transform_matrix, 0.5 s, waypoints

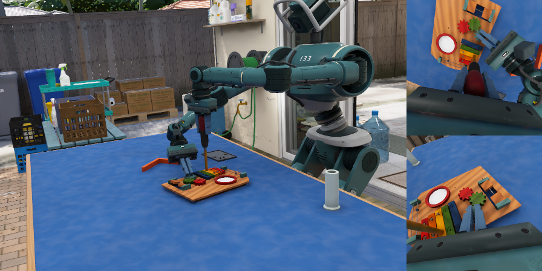R 598 -4 42, 8 82 -56, 100 -9 0, 5. L 518 -23 185, 0 -1 -100, 34 -94 1, 34. Base. Camera 1083 1354 520, -37 -90 -23, -92 39 -7
right matrix: 0.048 0.996 0.079 0.598 0.558 -0.092 0.825 -0.004 0.828 0.004 -0.560 0.042; gripper: 0.005
left matrix: 0.939 0.344 0.000 0.518 0.344 -0.939 -0.006 -0.023 -0.002 0.006 -1.000 0.185; gripper: 0.034
base: 0.000 0.000 0.000

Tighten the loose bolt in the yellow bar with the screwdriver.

right matrix: 0.053 0.996 0.073 0.597 0.572 -0.090 0.815 -0.005 0.819 -0.001 -0.574 0.033; gripper: 0.008
left matrix: 0.940 0.342 -0.007 0.518 0.342 -0.940 -0.007 -0.022 -0.009 0.004 -1.000 0.196; gripper: 0.000
